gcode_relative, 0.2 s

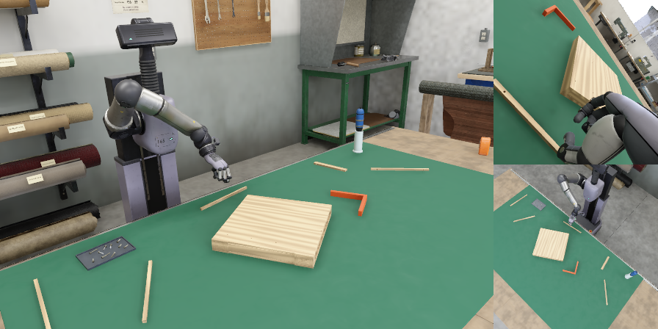R 423 63 71, 0 0 -100, 99 13 0, 9, tips 14 24 90, 15 55 91, 5 37 62, -8 33 55. Base. Camera 1525 -663 654, -74 57 -37, 62 78 -4

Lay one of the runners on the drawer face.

G91 G1 X-1.4 Y0.2 Z-26.9 A0.0 B0.0 C0.0 S9.0
